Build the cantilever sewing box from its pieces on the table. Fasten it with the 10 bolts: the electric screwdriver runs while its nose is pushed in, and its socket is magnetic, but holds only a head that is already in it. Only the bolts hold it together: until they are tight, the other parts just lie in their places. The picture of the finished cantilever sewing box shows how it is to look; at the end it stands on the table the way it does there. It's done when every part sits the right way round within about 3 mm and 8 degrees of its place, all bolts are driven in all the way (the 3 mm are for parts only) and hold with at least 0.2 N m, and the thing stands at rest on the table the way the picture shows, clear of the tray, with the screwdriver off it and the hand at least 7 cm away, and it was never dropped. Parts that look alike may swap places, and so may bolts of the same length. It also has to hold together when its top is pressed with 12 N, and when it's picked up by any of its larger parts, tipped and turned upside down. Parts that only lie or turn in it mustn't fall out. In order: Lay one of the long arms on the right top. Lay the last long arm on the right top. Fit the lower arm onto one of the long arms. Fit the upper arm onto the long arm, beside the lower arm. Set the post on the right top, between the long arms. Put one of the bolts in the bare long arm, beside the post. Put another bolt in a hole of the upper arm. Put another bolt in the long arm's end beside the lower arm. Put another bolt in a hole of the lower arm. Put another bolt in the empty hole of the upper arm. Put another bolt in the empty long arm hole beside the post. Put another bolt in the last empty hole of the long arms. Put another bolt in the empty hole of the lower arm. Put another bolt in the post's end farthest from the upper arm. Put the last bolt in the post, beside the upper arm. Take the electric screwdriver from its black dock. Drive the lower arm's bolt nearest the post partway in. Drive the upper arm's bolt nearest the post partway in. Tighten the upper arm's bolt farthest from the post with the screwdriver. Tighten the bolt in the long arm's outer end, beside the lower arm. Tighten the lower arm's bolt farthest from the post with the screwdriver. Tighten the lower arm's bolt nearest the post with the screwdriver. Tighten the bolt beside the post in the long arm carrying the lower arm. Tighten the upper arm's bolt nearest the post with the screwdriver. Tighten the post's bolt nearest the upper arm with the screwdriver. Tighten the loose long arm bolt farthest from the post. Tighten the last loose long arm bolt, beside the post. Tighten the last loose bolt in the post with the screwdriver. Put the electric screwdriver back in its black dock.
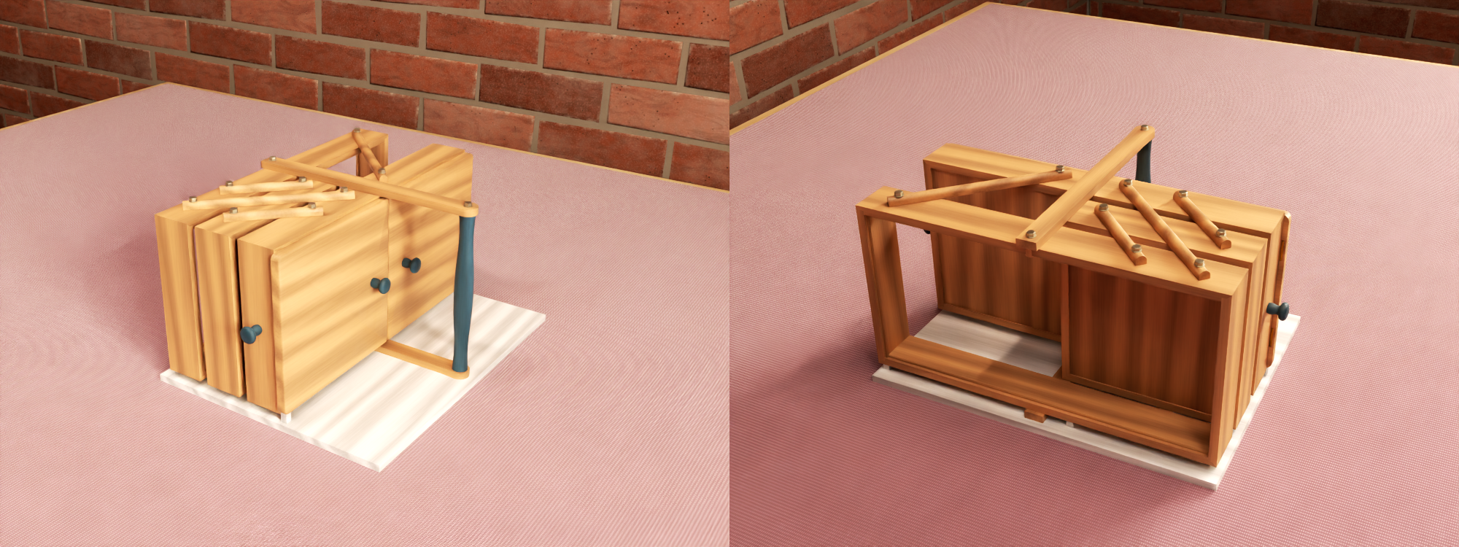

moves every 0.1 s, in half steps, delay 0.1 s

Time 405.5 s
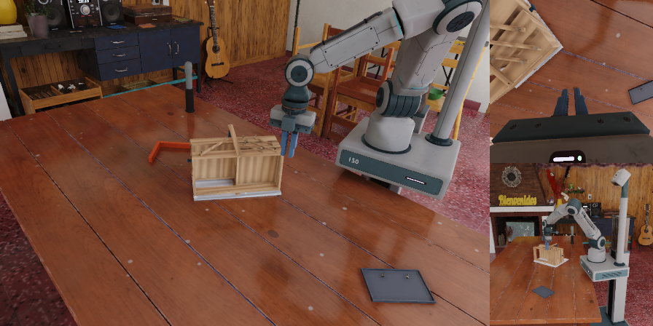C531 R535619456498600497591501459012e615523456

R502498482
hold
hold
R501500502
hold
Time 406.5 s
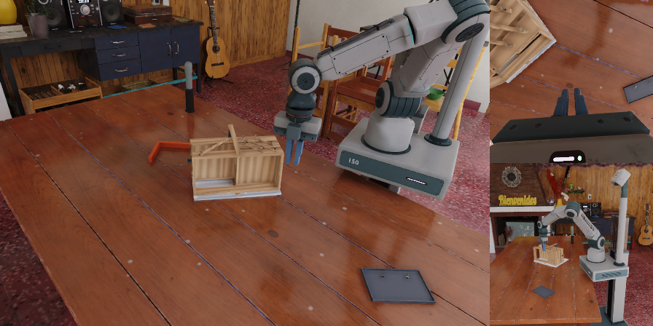C531 R539619442500600499594500466012e621524448

R543500456500486500500 B537502569
R531500474500490500500e525502499 B536502566
R509500490 B532502557
R490500508500502500500 B524501544
R470498522500510500500 B513501523
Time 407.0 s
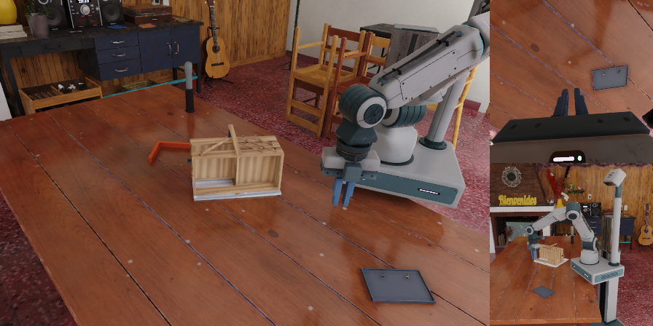C531 R561619401500600500600500496012e635524432

R451498535500514500500
R444498540500516500500
R456500531500512500500
R476500515500508500500
R493500505
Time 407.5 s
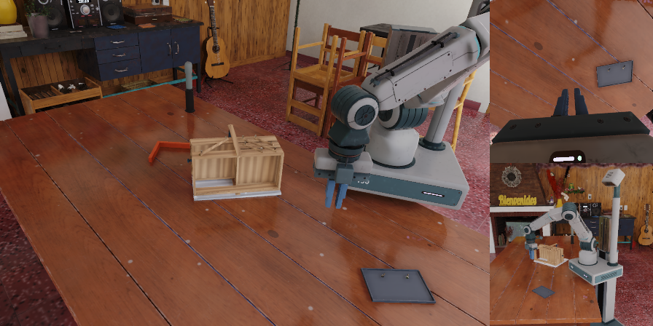C531 R552619405500600500599500487012e628524430

hold
hold
R500500500
hold
hold
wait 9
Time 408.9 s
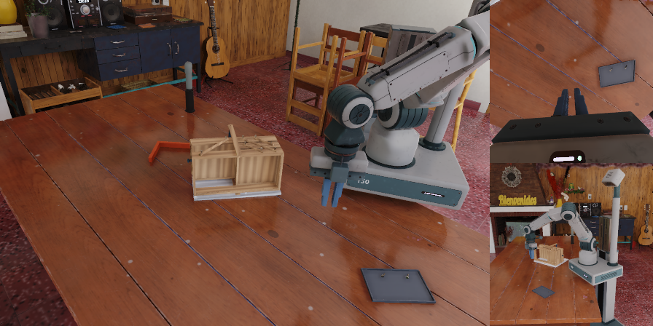C531 R552619406500600500599500486012e628524430

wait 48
R500496500
R504486499500502500500
R513484495500506500500
R535514485500518500500
R557550475500530500500
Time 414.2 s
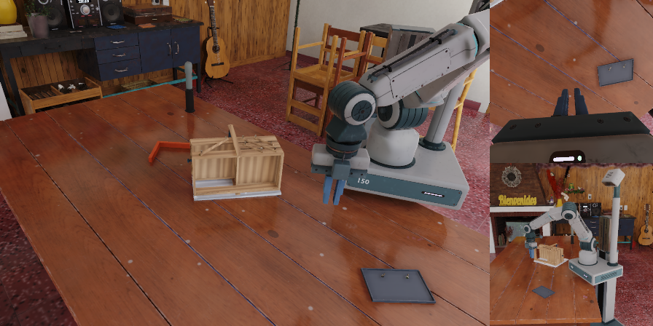C531 R554617405500600500599500483012e631524431

R572572469502536499500e553538470
R577576471506534498500
R578576475513532495500
R575572477520528490500e538564454
R568564481527524486500
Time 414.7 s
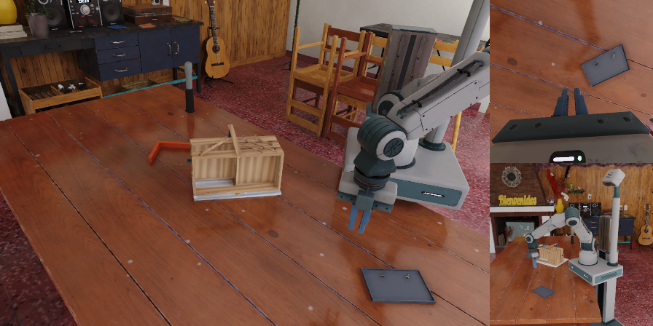C531 R572635398502600506590501456012e643536422

R558554485530520483500
R553546487531516480500
R549540488530512478500
R546536491530510478500e481560460
R542534493531510476500
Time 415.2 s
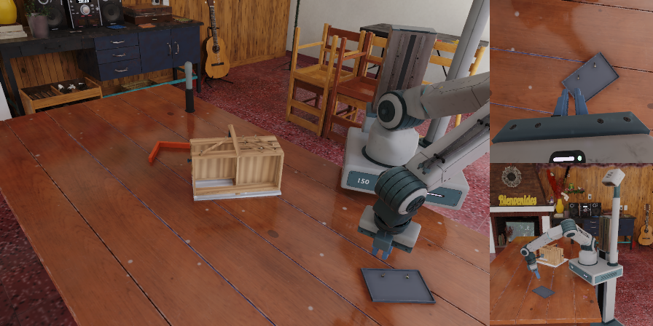C531 R586648394520593530582501443012e642552411

R540532494531510476500
R538530492531508476500
R536526493531506476500
R534524494529506474500e465562475
R532522494529506474500
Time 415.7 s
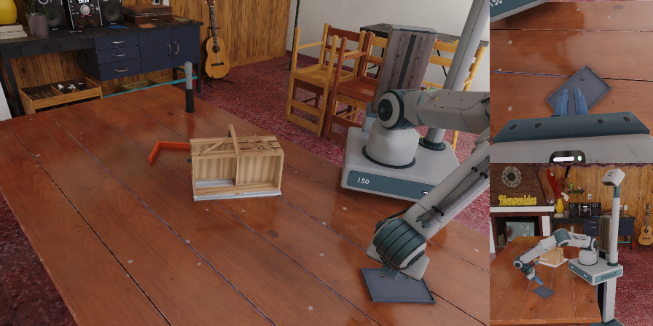C531 R596656392541575552578501437012e633567403

R530520495528506477500e457548482
R524518495519504482500
R514516497509502490500e470516494
R506512500
hold
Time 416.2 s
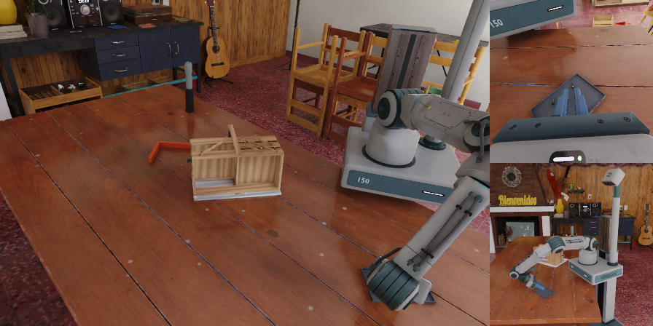C531 R602661391552558562576501435012e626575400

R500500500500500500500
hold
hold
hold
hold
hold
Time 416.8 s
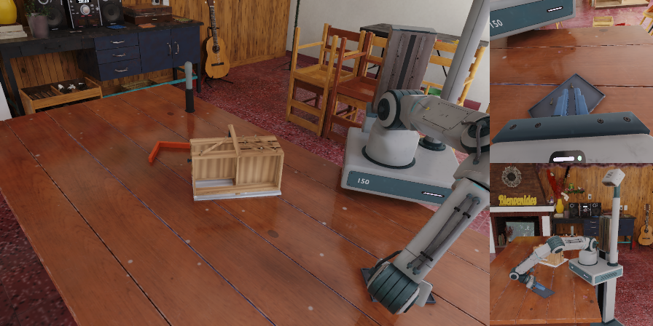C531 R602661391552558562576501435012e626575400

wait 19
R501500502
R507504508500496500500
R514512514500492500500
R521520522500488500500
R522522524500488500500
R518520519
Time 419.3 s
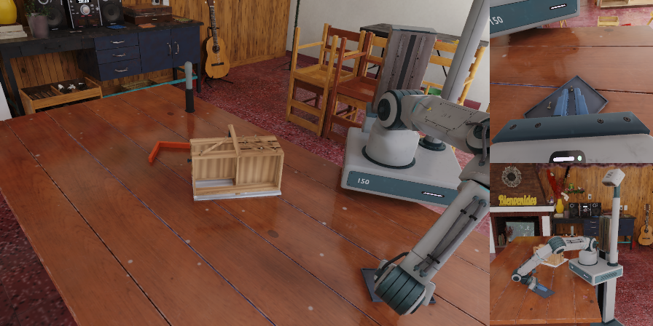C531 R606664395548558566580501441012e630575401

R511514513
R506508511
R505504507
R505504507
R504504505
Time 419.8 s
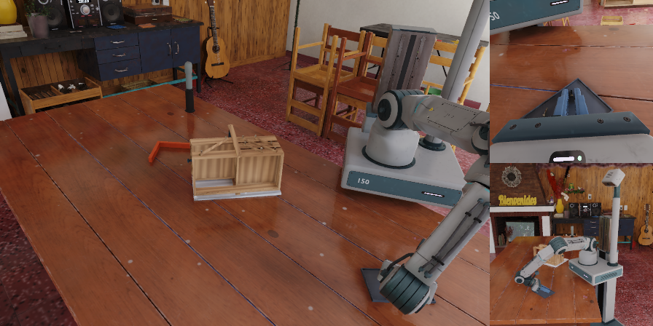C531 R608667398547558566581501441012e632575401

hold
hold
R500502500500500500497
hold
R500502500500500500497
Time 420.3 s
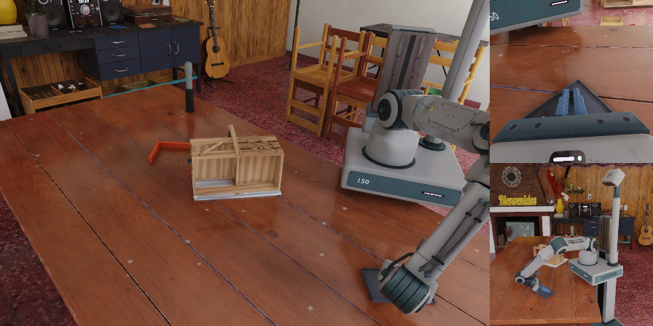C531 R608667398548558566581501441007e632575401

hold
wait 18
R500492500
R498476501498498501500
R479458508493496505500e511462511
R456446519486494509500
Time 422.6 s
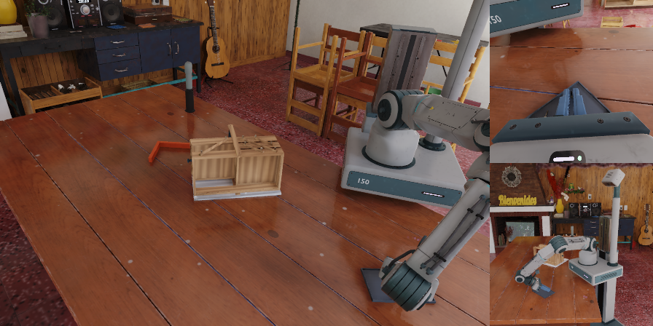C531 R607662399546559566582500442006e633571402

R426450532483492513500
R406458541481492513500e482448515
R397468545481492511500
R398470547481490511500
R399468548481490511500e470458516
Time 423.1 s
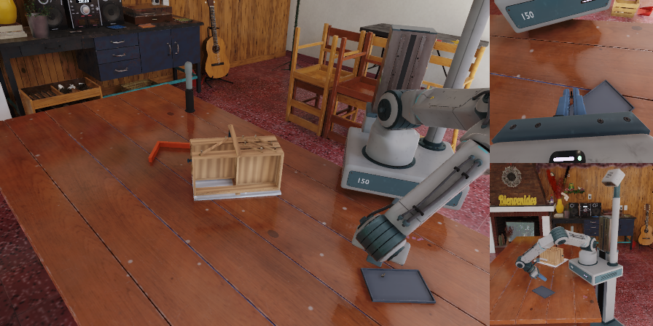C531 R585652408535574557585500448006e628557406

R400466548481490511500
R404466551479490512500
R405466555479490512500e465454526
R407466560479492512500
R409466564481492511500
